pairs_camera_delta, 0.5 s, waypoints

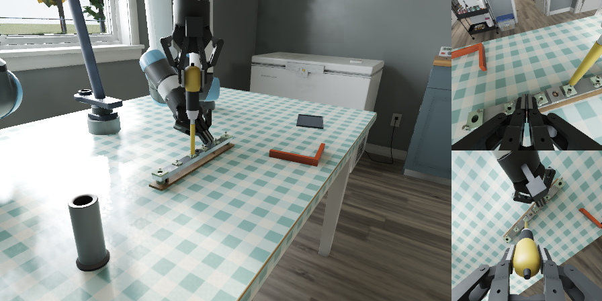R -73 -166 671, -3 92 39, 98 -5 20, 36. L -54 -38 822, 56 80 -22, -72 35 -60, 2. Camera 342, 3 -92 -39

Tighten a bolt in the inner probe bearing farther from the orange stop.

R: position x=+0 y=+2 z=+0 rotation rx=-0.3 ry=+0.2 rz=-0.4 grip=-11 | L: position x=+1 y=+5 z=+1 rotation rx=+0.4 ry=+0.0 rz=+0.0 grip=+4
